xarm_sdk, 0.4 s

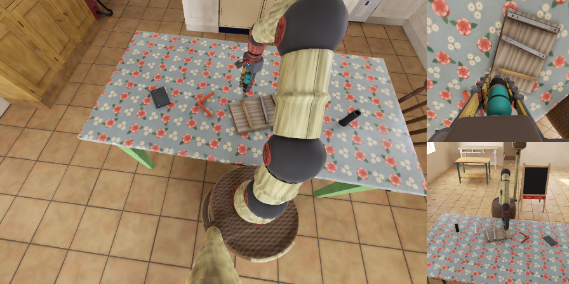R 584 -199 928, -2 2 -100, -98 -22 2, 34. Base. Camera 34 170 1623, 38 -13 -91, -31 -95 0
arm.set_servo_cartesian([584.0, -199.1, 928.3, 179.1, 1.4, -77.3])
arm.set_gripper_position(217)
base.move(0.0, 0.0, 0.0)

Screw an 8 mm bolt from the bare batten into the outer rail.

arm.set_servo_cartesian([583.9, -199.1, 928.5, 179.1, 1.4, -77.3])
arm.set_gripper_position(0)
base.move(-0.1, -0.1, 0.0)
